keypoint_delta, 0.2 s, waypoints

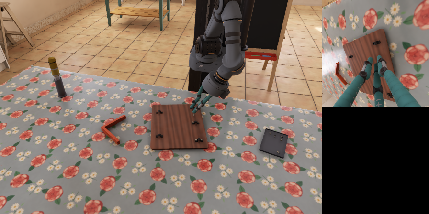R 154 711 928, -44 89 14, 83 34 44, 18. Base. Camera 766, -1 60 80, 100 1 0

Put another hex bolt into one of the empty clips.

R487497504518511504526510482 B500500500
